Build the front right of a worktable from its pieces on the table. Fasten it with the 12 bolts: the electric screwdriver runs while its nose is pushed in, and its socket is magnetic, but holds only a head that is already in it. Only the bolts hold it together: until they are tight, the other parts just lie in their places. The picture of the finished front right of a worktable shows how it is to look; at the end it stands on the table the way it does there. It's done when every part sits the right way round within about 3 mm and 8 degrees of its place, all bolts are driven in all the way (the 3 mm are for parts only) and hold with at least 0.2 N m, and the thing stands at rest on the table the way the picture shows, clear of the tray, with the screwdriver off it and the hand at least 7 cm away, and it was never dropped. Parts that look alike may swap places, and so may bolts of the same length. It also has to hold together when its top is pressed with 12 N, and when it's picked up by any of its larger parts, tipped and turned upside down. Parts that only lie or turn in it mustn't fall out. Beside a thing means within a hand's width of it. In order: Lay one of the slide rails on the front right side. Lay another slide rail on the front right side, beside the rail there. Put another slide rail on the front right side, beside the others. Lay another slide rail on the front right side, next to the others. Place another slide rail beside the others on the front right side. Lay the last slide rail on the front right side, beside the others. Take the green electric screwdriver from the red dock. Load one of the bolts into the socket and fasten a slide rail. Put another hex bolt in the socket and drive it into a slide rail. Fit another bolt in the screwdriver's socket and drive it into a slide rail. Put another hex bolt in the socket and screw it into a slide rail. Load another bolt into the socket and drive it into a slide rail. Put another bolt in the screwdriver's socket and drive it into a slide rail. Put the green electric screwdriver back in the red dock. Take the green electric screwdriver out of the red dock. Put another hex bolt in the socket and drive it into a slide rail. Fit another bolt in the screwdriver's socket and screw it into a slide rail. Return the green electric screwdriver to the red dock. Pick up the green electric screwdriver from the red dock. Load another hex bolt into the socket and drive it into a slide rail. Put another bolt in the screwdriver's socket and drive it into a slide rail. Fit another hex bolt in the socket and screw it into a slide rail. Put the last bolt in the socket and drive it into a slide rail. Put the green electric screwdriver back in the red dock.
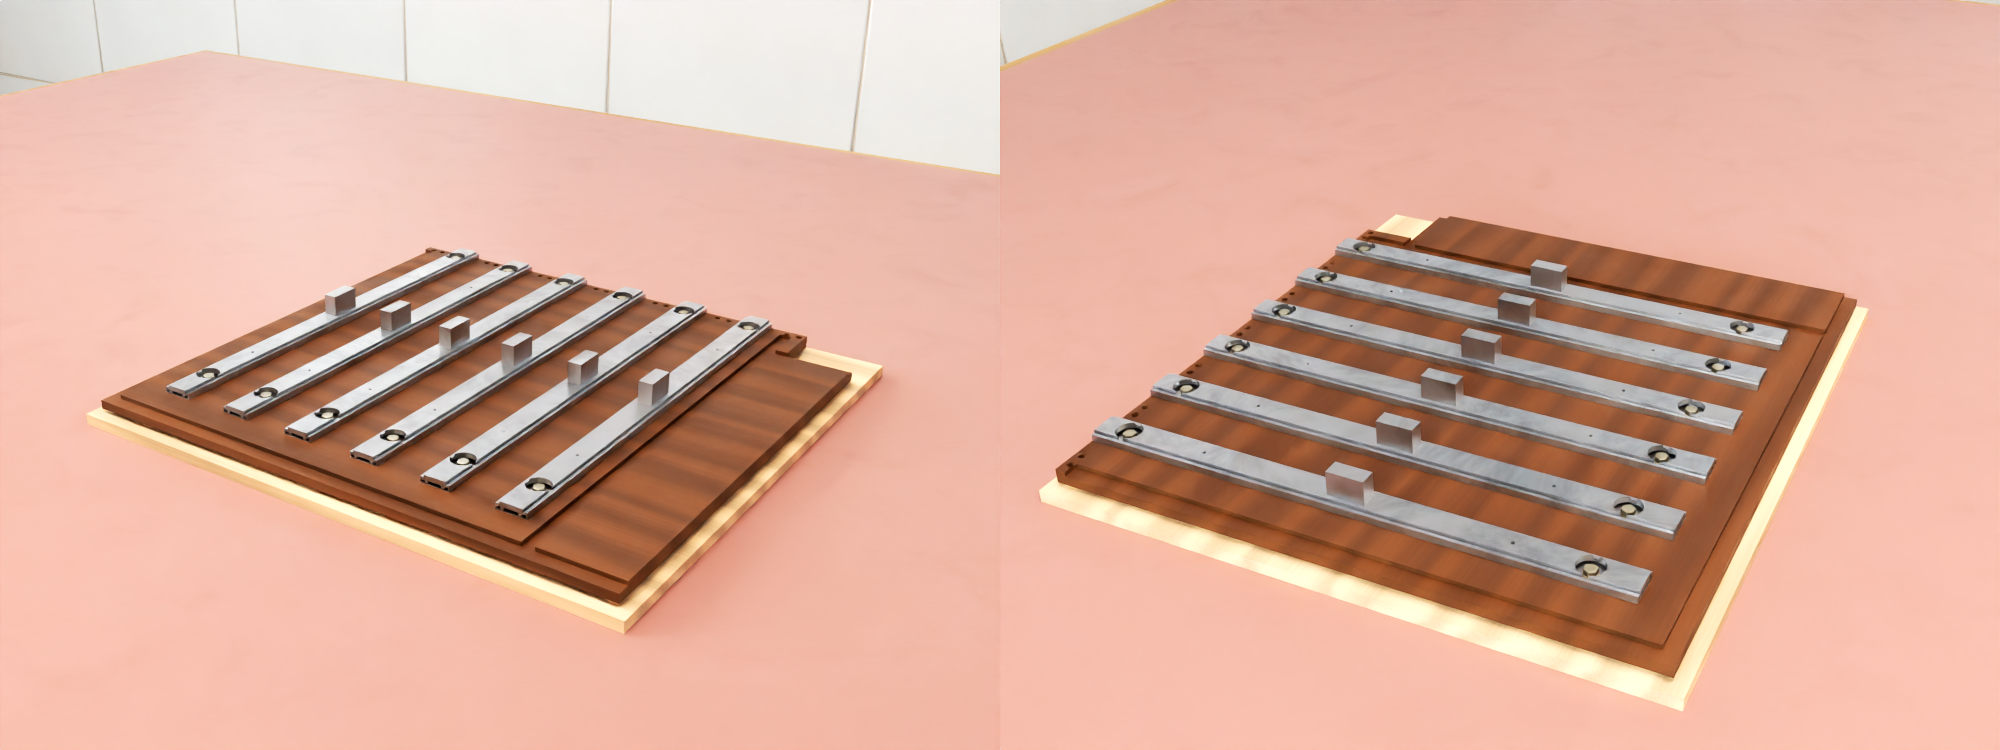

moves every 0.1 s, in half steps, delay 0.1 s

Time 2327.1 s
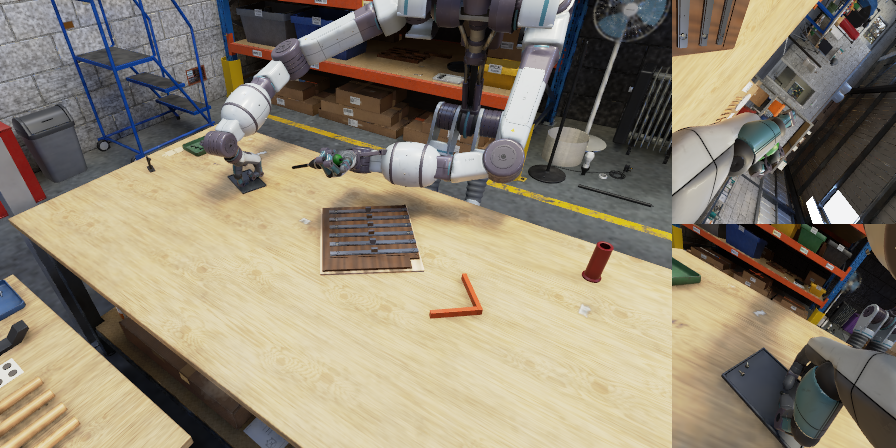C537 R413712595495600505563500577001t524543633i527574636m509554593e456618655 L488638526458413473535457584000t585383598i531440603m507448592e621660533

Rt500504500i501495500
Rt500504500i501495500
R500502500t500503500i500495500
Rt500504500i500497500
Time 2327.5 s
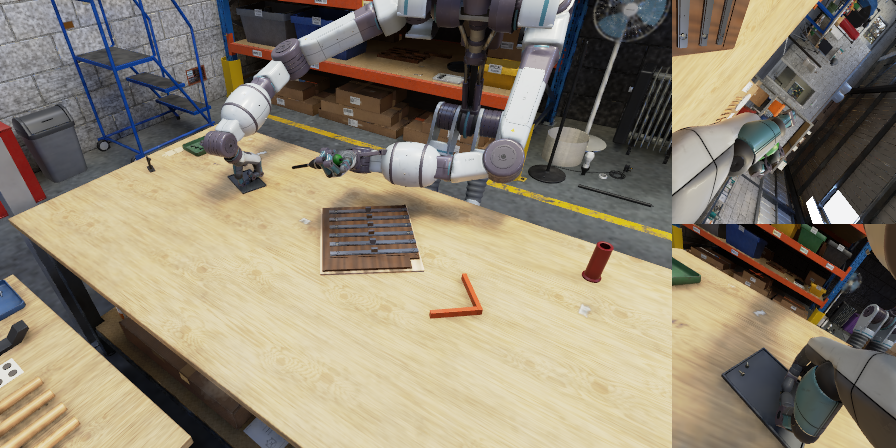C537 R413712595495600505563500577000t524547633i528568636m509554593e456618655 L488638526458413473535457584000t585383598i531440603m507448592e621660533

R500504500t500500499i500499499
Rt501502498i501497498m500500497
Rm500499496
hold
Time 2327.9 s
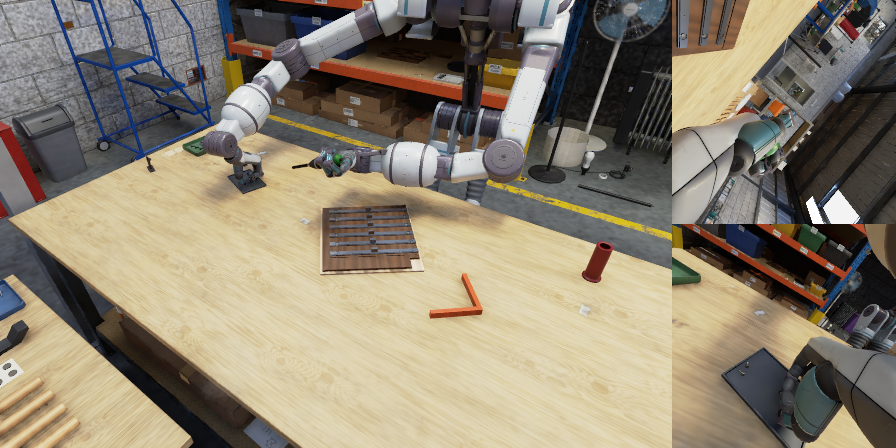C537 R413713595495600505563500577000t524549633i528566635m509554592e456618655 L488638526458413473535457584000t585383598i531440603m507448592e621660533

Ri500498500m500500496
Rm500500496
Rm500500496
Rm500500497
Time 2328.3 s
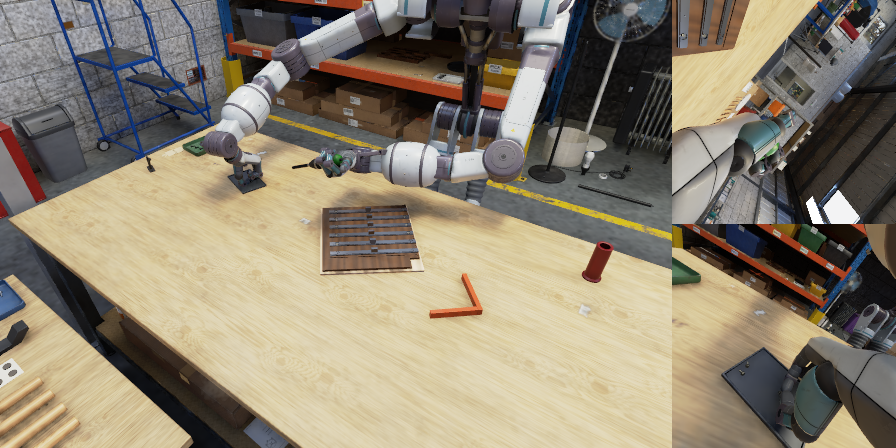C537 R413713595495600505563500577000t524549633i528565635m509554587e456618655 L488638526458413473535457584000t585383598i531440603m507448592e621660533

Rt500503499m500501498
hold
hold
hold
